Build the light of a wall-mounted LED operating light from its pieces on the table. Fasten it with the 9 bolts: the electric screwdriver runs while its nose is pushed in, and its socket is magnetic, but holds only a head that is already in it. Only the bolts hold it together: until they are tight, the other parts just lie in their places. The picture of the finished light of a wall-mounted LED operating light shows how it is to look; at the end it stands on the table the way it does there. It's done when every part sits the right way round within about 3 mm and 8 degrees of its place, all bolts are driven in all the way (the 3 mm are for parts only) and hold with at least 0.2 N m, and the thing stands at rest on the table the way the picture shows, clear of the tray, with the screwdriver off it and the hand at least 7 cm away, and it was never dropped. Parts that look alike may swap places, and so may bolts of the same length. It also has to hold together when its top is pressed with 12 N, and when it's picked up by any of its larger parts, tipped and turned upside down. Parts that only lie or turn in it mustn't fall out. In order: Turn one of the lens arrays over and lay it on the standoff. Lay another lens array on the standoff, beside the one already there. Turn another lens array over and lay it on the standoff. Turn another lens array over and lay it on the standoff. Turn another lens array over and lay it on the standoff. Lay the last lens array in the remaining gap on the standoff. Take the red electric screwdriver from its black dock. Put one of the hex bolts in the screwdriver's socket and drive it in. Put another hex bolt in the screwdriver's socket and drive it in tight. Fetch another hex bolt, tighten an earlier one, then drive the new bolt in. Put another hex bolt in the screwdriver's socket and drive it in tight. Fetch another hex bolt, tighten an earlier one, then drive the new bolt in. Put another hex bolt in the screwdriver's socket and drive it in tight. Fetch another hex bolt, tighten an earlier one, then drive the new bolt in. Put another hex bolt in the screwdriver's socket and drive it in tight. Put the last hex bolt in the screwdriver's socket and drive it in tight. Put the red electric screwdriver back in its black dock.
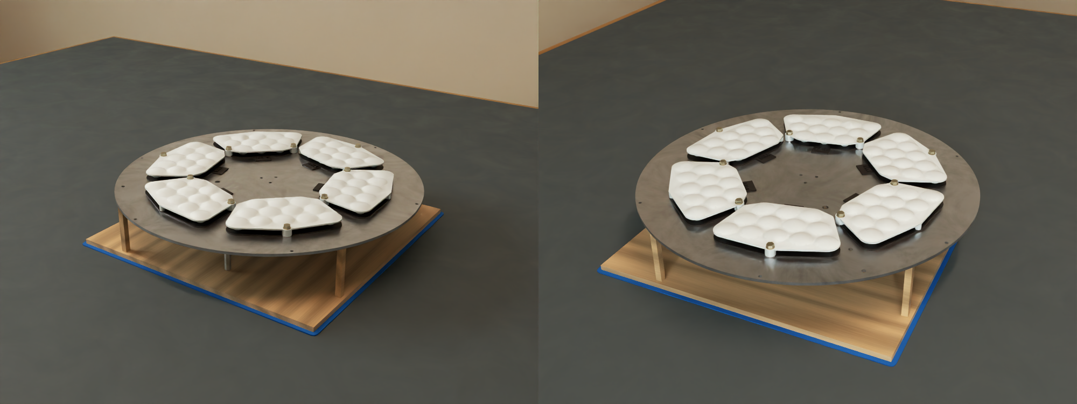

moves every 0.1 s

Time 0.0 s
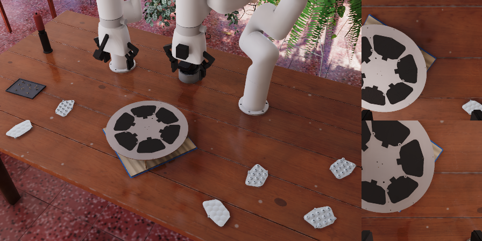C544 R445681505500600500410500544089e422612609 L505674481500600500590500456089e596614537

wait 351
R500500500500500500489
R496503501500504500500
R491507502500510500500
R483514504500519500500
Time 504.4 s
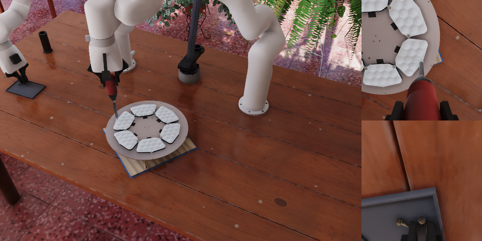C544 R321747567528594481556500583009e388626583 L438690492499600500401499486037e530630546

L500501500
L500501500
hold
L499499500
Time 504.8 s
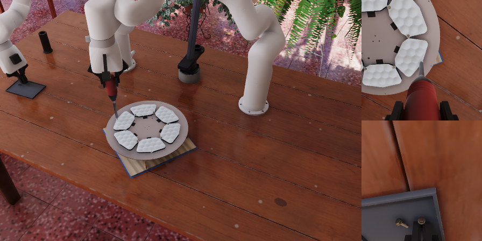C544 R321748567528594481556500583002e388626583 L438691493499600500401499486037e530630546

L500500500
hold
L500500500
hold
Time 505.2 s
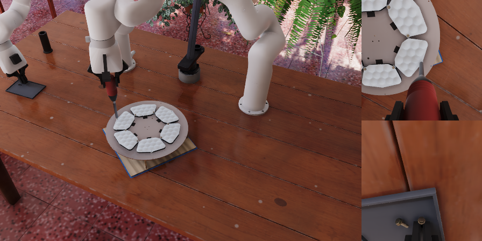C544 R321748567528594481556500583002e388626583 L437691493499600500401499486037e530630546

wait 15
L500501500
L500502500
hold
L500500500
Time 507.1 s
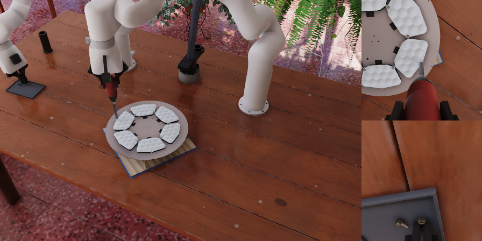C544 R321748567528594481556500583002e388626583 L437692492499600500401499486037e529630546

L500500500
L500501500
hold
L500501500
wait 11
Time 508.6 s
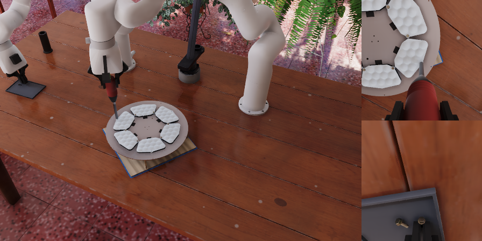C544 R321748567528594481556500583002e388626583 L437693492499600500401500486037e529630546

hold
hold
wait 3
R501496500 L500502500
R502489499500501499500 L500504500
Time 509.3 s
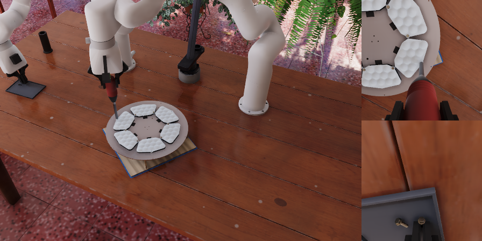C544 R321748567528594481556500583002e389625583 L437693492499600500401500486037e529630546

R509479493503506497500 L500506500
R522474484507514492500 L500506500
R534476477510520489500 L500506500
R540481476512524487500
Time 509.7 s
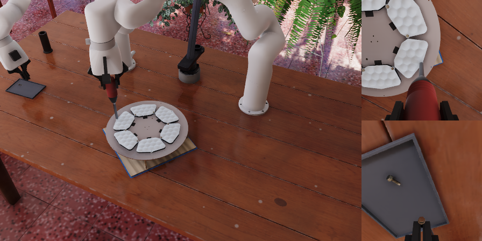C544 R330738561534593483570487571002e396621584 L437693492500600500401500486037e529630546

R543486474514525486500
R543490473516525485500
R543492472516525486500
R544493471517526486500
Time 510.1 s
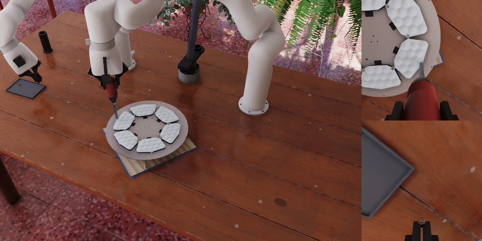C544 R348733550547588488585459534002e403618584 L437694492500600501401500486037e529630546

R543494471518525487500
R545495470520524487500
R545495471521524488500 L500505500
R544494472521523488500
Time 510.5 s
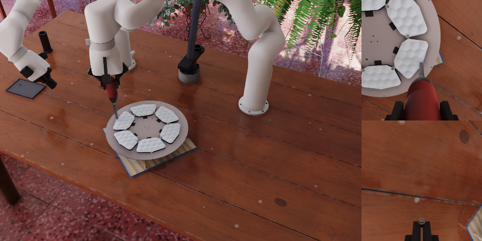C544 R365731539557582493581442495002e407617582 L437694492500600500401500486037e529630546

R544494471522523488500
R544495471523522489500
R543495471523521489500
R545494470524521489500 L500505500
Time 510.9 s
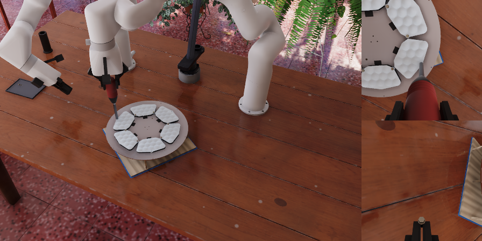C544 R386728525570572498559441445002e409618578 L437694492500600501401500486037e529630546

R545494471525520490500
R544495473525519491500 L501505501
R545497473527519491500
R545497473527518491500
